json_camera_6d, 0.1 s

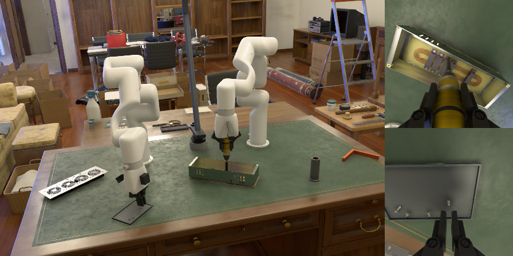R -210 292 1523, 14 94 31, 52 -33 79, 7. L 151 78 1663, 4 94 35, -99 8 -10, 32. Camera 856, -5 -93 -36
{"right": {"position": [-0.210, 0.292, 1.523], "rotation": [-0.842, -0.051, 0.537, 0.522, -0.332, 0.786], "gripper": 0.007}, "left": {"position": [0.151, 0.078, 1.663], "rotation": [0.120, 0.343, -0.932, -0.992, 0.082, -0.097], "gripper": 0.032}}

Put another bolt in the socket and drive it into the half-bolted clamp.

{"right": {"position": [-0.210, 0.305, 1.528], "rotation": [-0.848, -0.046, 0.527, 0.511, -0.334, 0.792], "gripper": 0.008}, "left": {"position": [0.152, 0.083, 1.666], "rotation": [0.120, 0.345, -0.931, -0.992, 0.082, -0.098], "gripper": 0.000}}
